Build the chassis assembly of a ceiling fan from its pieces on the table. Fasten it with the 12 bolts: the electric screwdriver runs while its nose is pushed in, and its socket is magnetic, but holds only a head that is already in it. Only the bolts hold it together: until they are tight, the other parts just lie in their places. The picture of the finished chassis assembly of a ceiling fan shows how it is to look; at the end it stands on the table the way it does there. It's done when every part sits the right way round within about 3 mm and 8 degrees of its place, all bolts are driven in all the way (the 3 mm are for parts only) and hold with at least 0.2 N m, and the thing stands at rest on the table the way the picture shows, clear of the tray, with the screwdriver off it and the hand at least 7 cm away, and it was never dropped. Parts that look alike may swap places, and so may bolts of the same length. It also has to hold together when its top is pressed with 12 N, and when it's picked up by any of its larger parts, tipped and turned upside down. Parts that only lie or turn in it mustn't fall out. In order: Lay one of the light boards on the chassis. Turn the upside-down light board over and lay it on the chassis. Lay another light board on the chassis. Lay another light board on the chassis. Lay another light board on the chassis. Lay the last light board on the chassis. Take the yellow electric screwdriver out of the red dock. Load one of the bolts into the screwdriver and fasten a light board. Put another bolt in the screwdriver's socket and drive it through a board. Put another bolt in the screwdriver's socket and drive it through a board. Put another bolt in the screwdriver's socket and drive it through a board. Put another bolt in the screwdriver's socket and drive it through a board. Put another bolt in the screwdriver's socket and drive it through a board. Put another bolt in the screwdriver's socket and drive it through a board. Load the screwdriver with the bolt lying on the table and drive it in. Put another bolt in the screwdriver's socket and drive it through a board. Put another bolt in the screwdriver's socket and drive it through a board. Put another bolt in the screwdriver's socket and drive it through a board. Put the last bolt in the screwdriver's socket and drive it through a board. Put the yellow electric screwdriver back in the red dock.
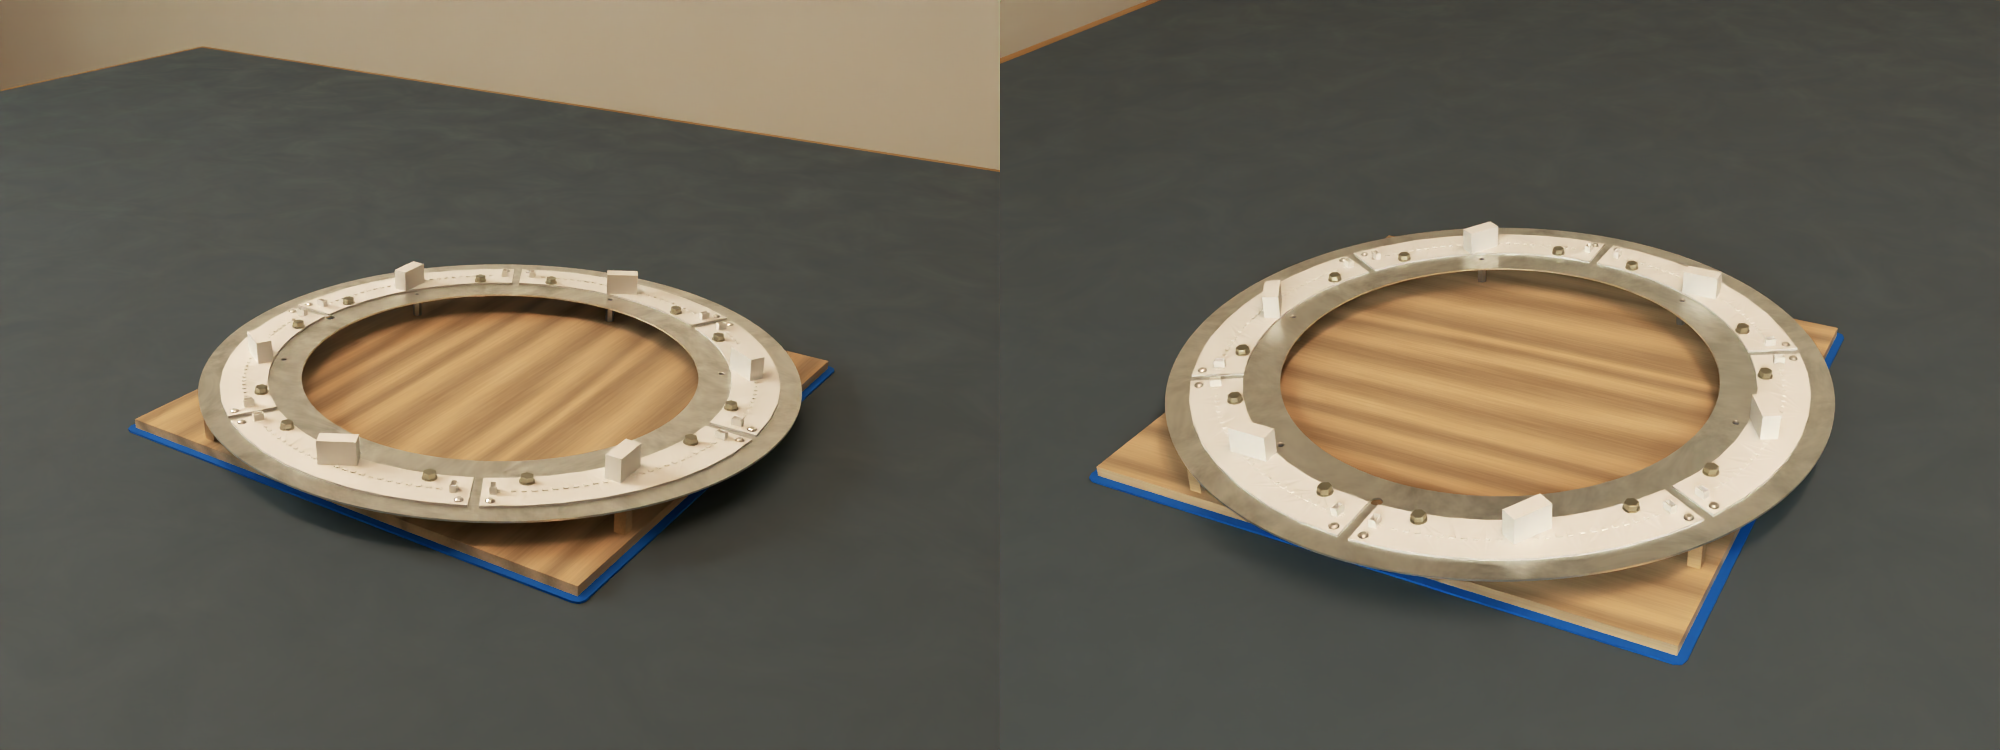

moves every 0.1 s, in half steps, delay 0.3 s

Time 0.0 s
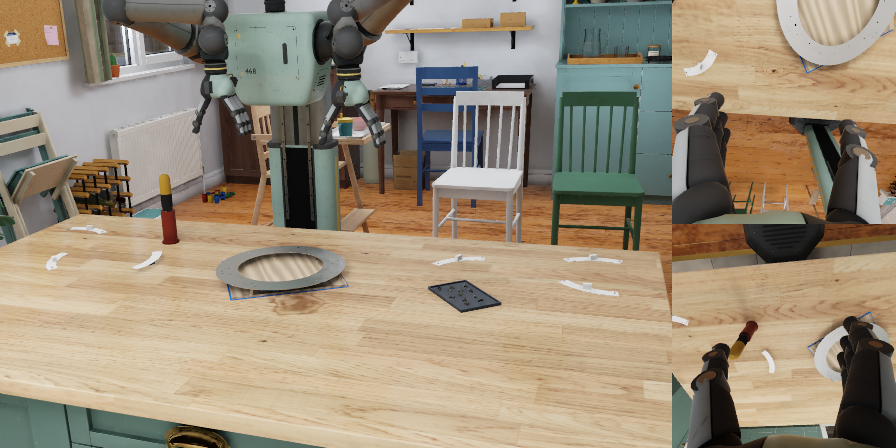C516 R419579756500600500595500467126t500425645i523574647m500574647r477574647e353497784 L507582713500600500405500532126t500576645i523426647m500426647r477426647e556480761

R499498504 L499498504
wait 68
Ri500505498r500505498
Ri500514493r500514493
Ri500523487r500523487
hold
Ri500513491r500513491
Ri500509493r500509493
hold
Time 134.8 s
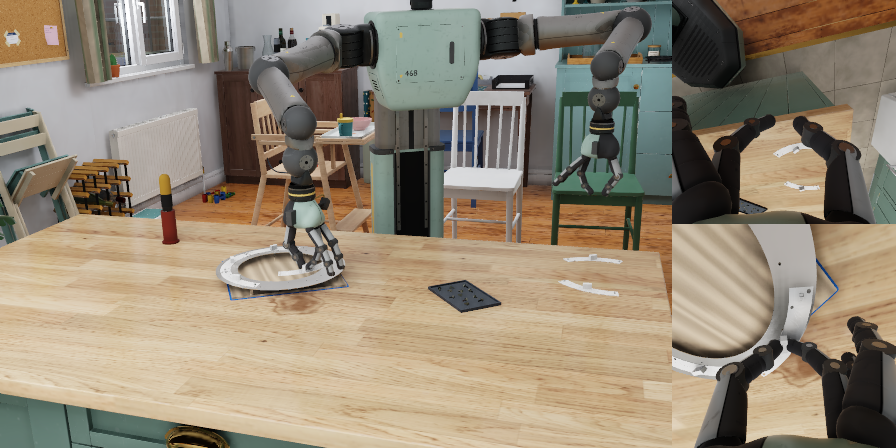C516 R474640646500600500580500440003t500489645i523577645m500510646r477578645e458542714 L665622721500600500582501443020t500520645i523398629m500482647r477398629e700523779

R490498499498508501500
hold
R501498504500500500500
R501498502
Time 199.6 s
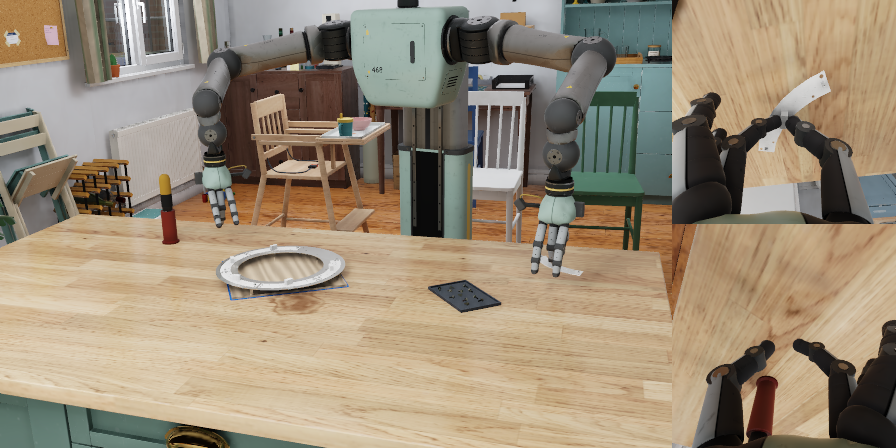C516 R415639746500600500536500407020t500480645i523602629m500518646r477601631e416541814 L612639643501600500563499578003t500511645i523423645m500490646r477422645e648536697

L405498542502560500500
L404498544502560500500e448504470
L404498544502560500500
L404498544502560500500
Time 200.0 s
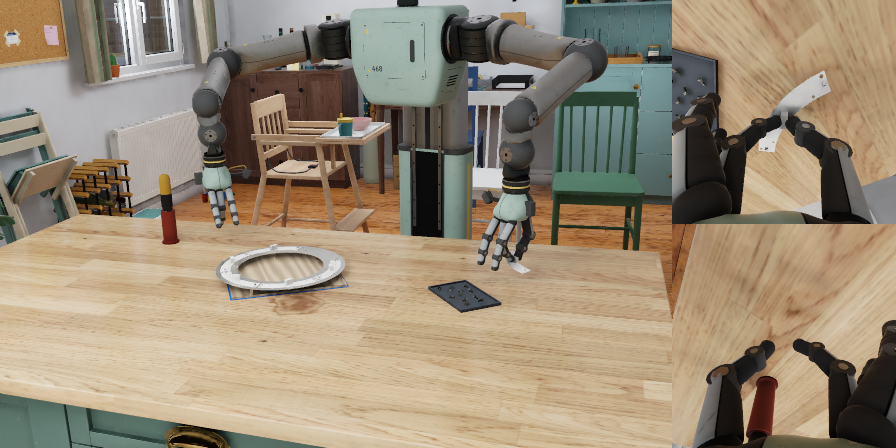C516 R415639746500600500536500407020t500480645i523602629m500518646r477601631e416541814 L590639652501600501591498541003t500511645i523423645m500490646r477422645e640539693

L404498544502560500500
L402498543501560502500
L405498542501558502500e421502476
L405498542502560500500
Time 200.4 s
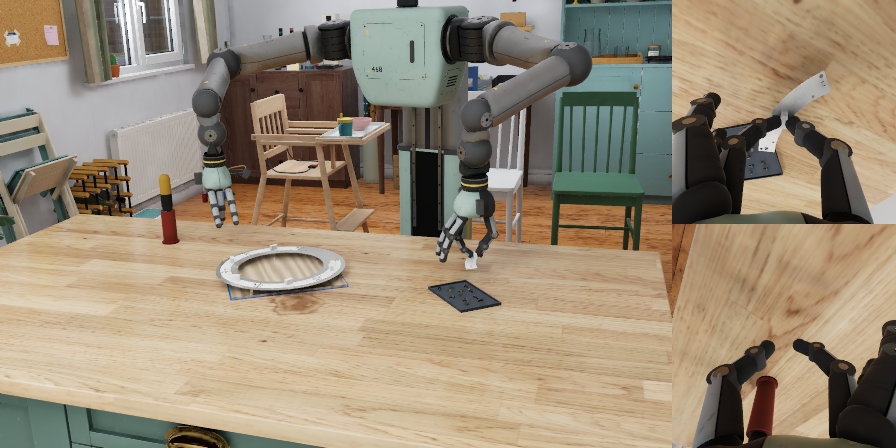C516 R415639746500600500536500407020t500480645i523602629m500518646r477601631e416541815 L567639662502600502600498491003t500511645i523423645m500490646r477422645e628540687

L400498543502562500500e403486477
L402500545502560500500
L405496542501558502500
L405496542501560502500
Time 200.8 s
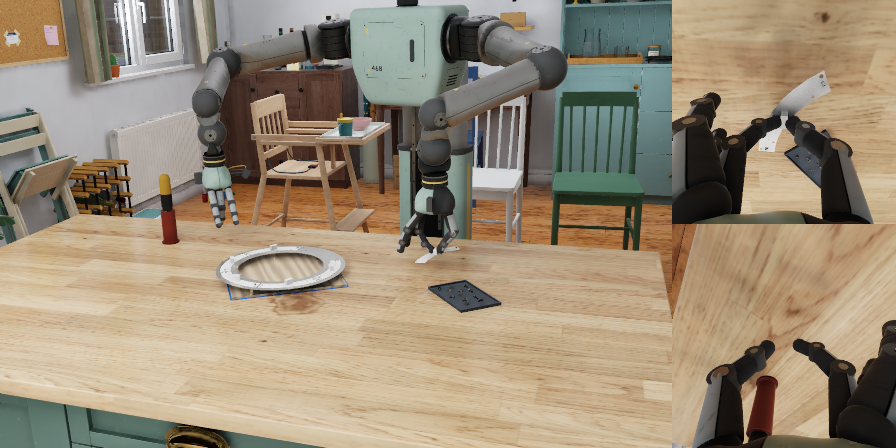C516 R415639746500600500536500407020t500480645i523602629m500518646r477601631e416541815 L545640671502600503585500448003t500511645i523423645m500490646r477422645e610539682

L407496541501560502500e398494503
L405496540502560500500
L402498543501560502500
L406500544501560502500e396492521
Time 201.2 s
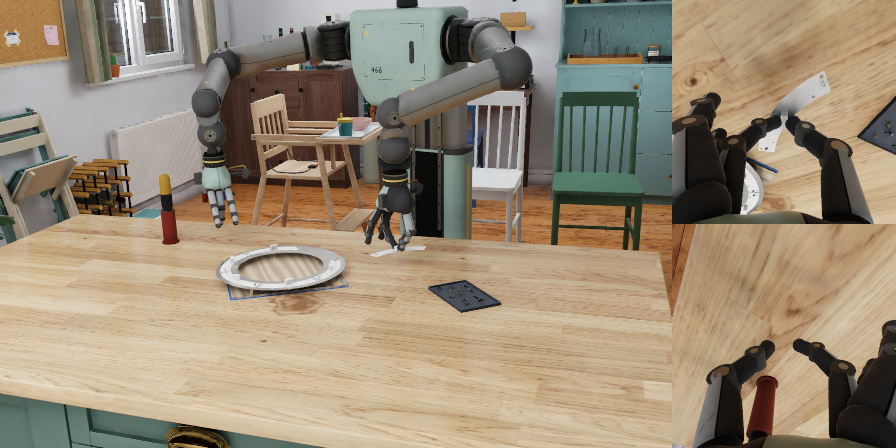C516 R415639747500600500536500407020t500480645i523602629m500518646r477601631e416541815 L524639680503600503554501416003t500511645i523423645m500490646r477422645e590538681

L404496544501560502500e389476530
L405496540501560502500
L412496540503556503500
L425500535502548500500
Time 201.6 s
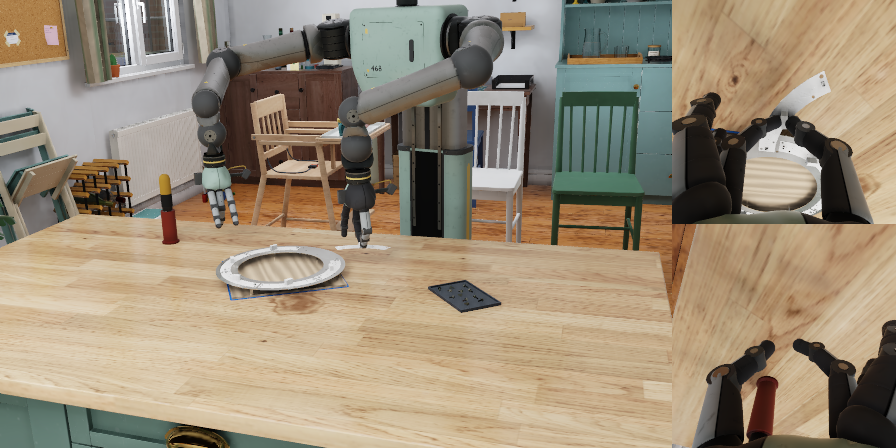C516 R414639747500600500536500407020t500480645i523602629m500518646r477601631e416541815 L503639689503600503511503401003t500511645i523423645m500490646r477422645e567535686

L446498526501534502500
L467498516501522502500
L486498507
L498498501500504502500
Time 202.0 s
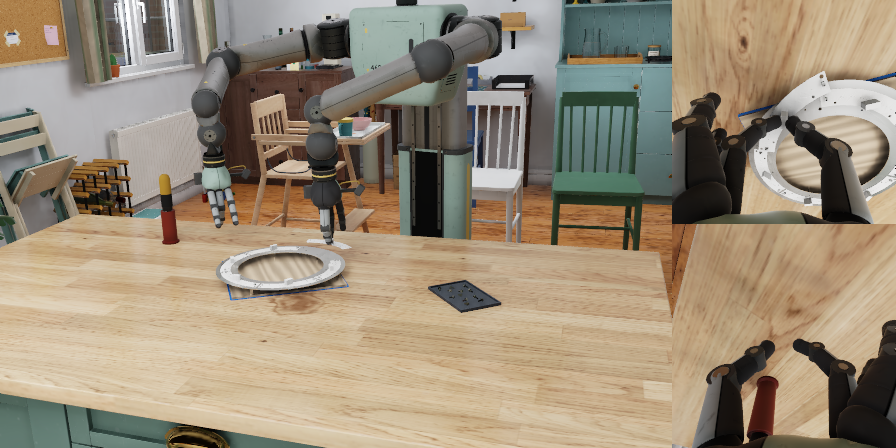C516 R414639747500600500536500407020t500480645i523602629m500518646r477601631e416541814 L486639696504600504476505403003t500511645i523423645m500490646r477422645e550534694

L504498501
hold
hold
hold
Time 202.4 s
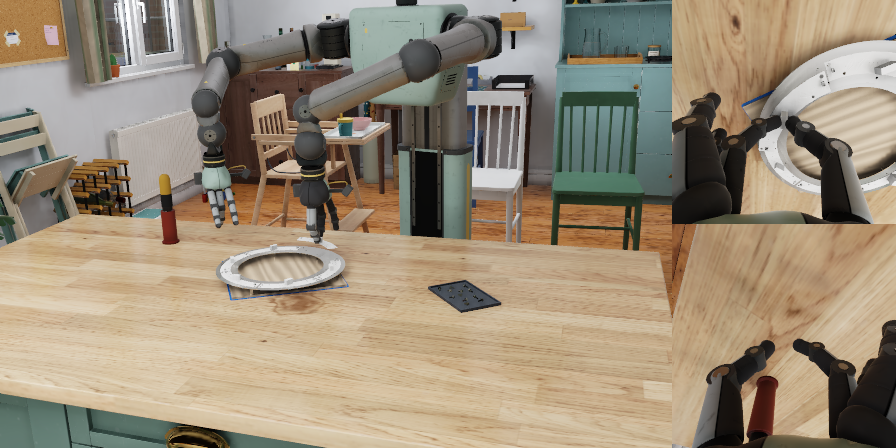C516 R414639747500600500536500407020t500480645i523602629m500518646r477601631e416541814 L484639697503600504470505405003t500511645i523423645m500490646r477422645e548534695

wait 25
L504502501
L504508499500500498500
L504514499
L504520499
